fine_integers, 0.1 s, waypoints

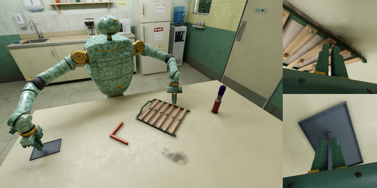R 445 -601 38, -1 0 -100, -95 32 1, 9. L 533 305 43, 42 -28 -87, 56 83 0, 6. Base. Camera 1150 -320 692, -73 40 -55, 50 87 -3
44515,-60099,3766,18303,-25481,-118,857,53299,30532,4349,7758,25163,-2015,622,0,0,0

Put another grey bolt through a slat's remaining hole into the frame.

44515,-60111,3821,18379,-25473,-94,929,53352,30407,4206,7813,25176,-2045,519,-21,7,6
